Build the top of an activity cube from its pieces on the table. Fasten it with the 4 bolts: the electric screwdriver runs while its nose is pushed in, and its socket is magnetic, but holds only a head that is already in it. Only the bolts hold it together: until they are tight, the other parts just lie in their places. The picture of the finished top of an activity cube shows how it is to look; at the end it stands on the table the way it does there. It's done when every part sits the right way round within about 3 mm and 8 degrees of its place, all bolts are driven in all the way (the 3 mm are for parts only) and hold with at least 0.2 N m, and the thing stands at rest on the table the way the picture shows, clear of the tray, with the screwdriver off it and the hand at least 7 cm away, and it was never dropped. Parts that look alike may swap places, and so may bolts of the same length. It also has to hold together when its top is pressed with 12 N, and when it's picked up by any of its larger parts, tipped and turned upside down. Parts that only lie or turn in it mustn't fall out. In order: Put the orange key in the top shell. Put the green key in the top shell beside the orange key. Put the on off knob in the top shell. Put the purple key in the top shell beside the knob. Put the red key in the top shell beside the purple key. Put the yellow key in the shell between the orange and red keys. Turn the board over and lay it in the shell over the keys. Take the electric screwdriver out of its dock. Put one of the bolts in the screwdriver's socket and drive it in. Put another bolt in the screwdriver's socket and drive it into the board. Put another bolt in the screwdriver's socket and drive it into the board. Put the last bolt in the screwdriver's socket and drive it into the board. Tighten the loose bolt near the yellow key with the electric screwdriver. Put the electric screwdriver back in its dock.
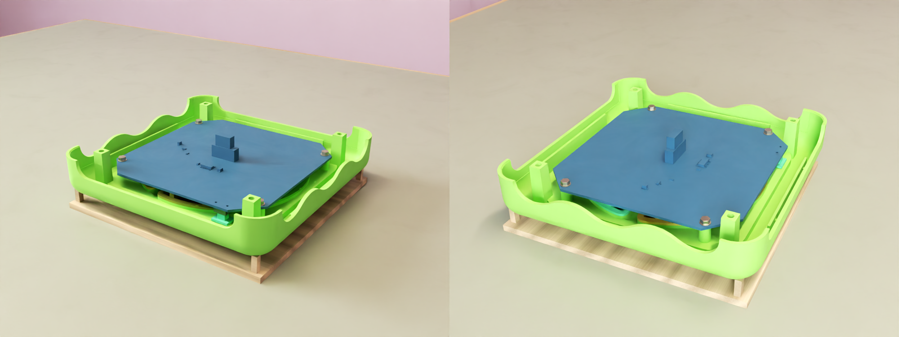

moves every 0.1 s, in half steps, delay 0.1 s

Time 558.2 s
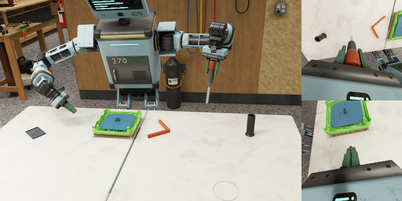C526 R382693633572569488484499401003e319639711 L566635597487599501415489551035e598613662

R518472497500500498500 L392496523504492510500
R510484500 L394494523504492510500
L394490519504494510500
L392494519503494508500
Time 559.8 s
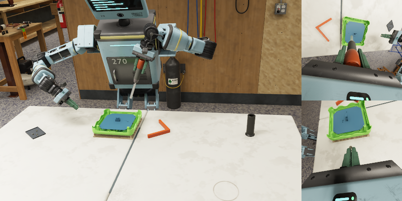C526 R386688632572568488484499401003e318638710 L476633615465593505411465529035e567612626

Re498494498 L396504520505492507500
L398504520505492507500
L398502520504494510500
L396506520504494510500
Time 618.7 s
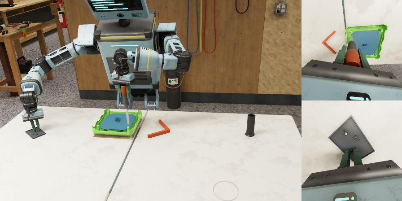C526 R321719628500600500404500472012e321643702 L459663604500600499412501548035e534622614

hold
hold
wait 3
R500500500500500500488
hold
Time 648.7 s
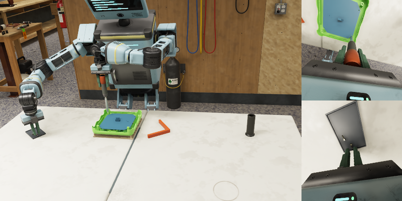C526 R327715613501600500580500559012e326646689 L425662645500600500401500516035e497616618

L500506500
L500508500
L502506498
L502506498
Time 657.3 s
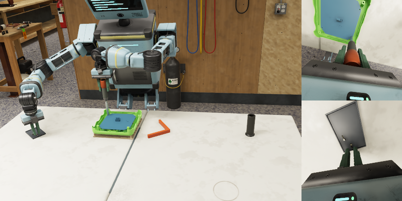C526 R327715613501600500580500559012e326646689 L425668645500600499401500515035e497620618

L500472500
L500492502
hold
hold
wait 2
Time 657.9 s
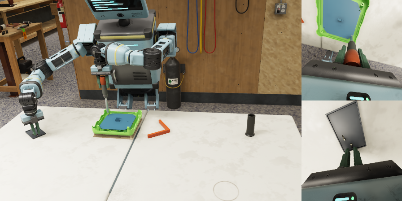C526 R327715613501600500580500559012e326646689 L425664645500600499401500515035e497618618

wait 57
R499502504500504500500
R497502507500510500500
R495504507500510500500
R495504507500510500500
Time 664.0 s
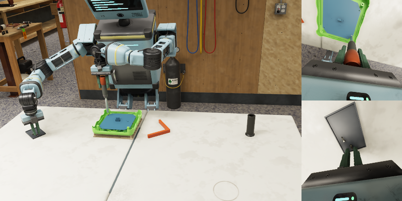C526 R326716614501600500583500556012e326646689 L425664645500600499401500515035e497618618

R495504507500510500500
R495504505500508500500
R497508505
R498510502500502500500
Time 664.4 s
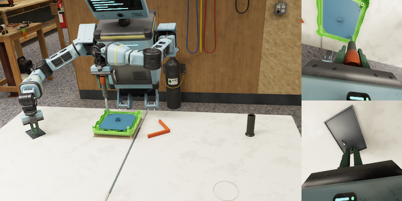C526 R325717615501600500586500551012e325646690 L425664645500600499401500515035e497618618

R500510500
R502510498
R502512500
R500512500
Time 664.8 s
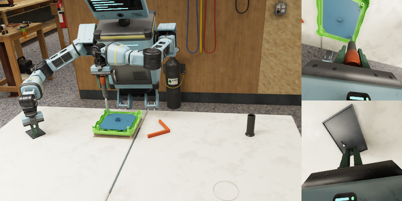C526 R325719615501600500586499550012e326647690 L425664645500600499401500515035e497618618

R500500500
hold
hold
hold
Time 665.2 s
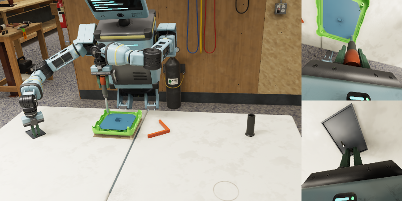C526 R325719615501600500587500550012e326647690 L425664645500600499401500515035e497618618

hold
hold
hold
hold
R500500500500500500488
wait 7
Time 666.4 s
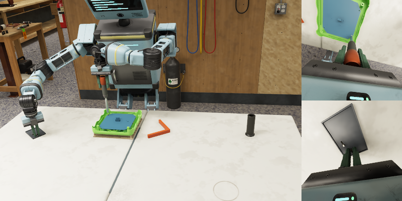C526 R325719615501600500587500550008e326647690 L425664645500600499401500515035e497618618

R498500502
R499498508
R500498510
R500500510
R502500512
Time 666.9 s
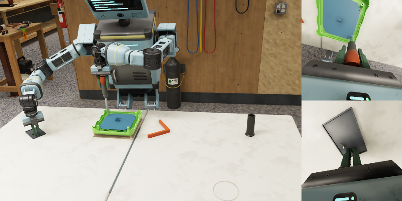C526 R325719616501600500587500550008e325646691 L425664645500600499401500515035e497618618

R502500512
R501500508500500500514
R501500504500500500504
R500500500
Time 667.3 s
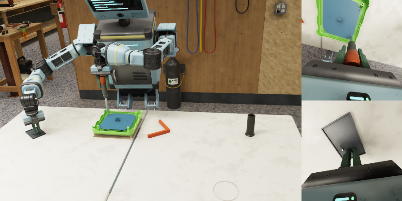C526 R325719618501600500586500550015e324646693 L425664645500600499401500515035e497618618

R503500495
R507500491
R506500489
R505500491
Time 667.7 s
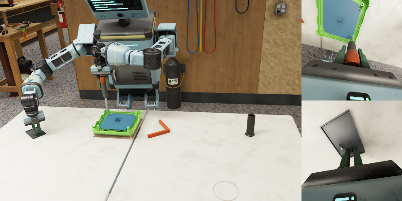C526 R326719617501600500586500550012e325646692 L425664645500600499401500515035e497618618

hold
R500502500
hold
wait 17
R500500500500500500488
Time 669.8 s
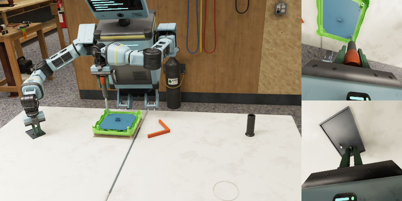C526 R327719616501600500586500550012e325647691 L425664645500600499401500515035e497618618

hold
hold
hold
hold
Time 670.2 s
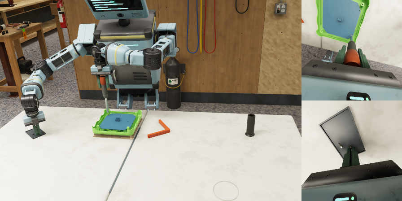C526 R327719616501600500586500550003e325647691 L425664645500600499401500515035e497618618

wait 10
R500496500 L500494500
R502482500 L498480500
R502466502500498500500 L495462497500500502500
R504458501500490498500 L492442487502500512500
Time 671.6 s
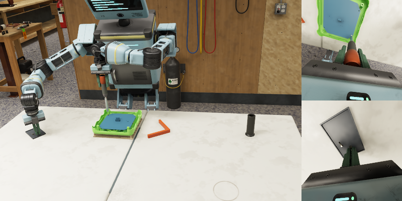C526 R327717616500600500586500550003e325646692 L425661645500600499401500515035e497617618

R509458503499478496500 L488430476503500522500
R517462507497460492500 L482428460503500532500
R524470510496446488500 L474434451504500540500
R526478512494438487500 L470446450507500543500
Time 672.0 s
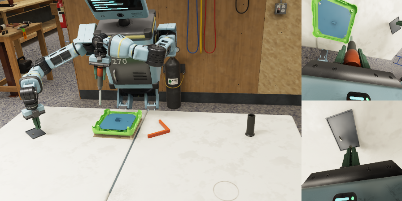C526 R329708617504600499573498568003e323642694 L422647638482598502403482515035e502613616

R530484509492434487500 L468458452507500541500
R530490509492434487500 L467476461503498534500
R530492509490434487500 L469492472502498526500
R530492509486434488500 L470516487502500516500
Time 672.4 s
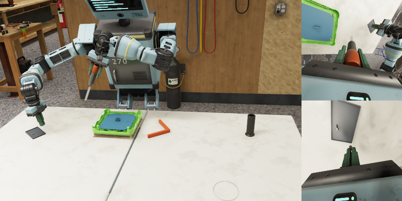C526 R336705620515599498532497595003e321640697 L415640629455589505412455513035e510618614

R530494509484434488500 L473530496
R530496511484436488500 L480530501500500502500
R528496512484436488500 L488522502
R528496512480436491500
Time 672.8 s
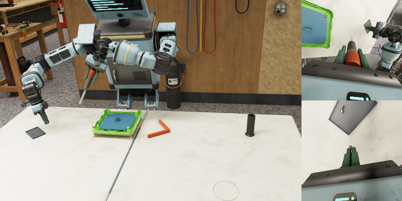C526 R342704622525597496484508598003e320640700 L410645628451587506414451513035e509623615

R530496511478436489500 L498502500
R530496509478436489500 L500498500
R530498509476438490500
R530498509474438490500
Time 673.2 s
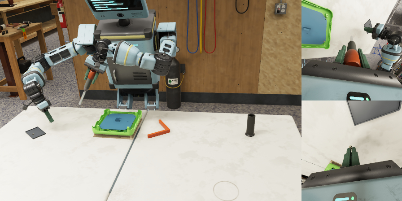C526 R349703624534594494442525578003e320639702 L409646628451587506414451513035e508624615

R530498509472438490500
R530498509470440491500
R530498509470440491500
R530496509469440493500
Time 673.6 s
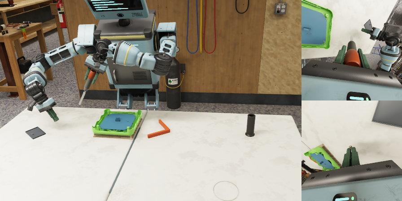C526 R355702626543590492418543538003e319639705 L409646628451587506414451513035e508624615

R532496509466440491500e497494509
R532496511464442491500
R530496509464444491500
R530498511462444492500
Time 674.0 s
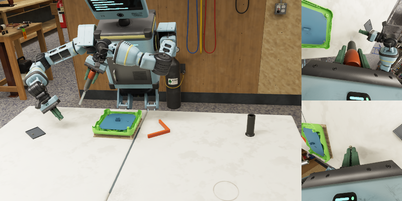C526 R361702628551586491414550494003e319639707 L409646628451587506414451513035e508624615

R532496509460444492500
R532494509460446492500
R534492509458448492500
R534492509456450493500
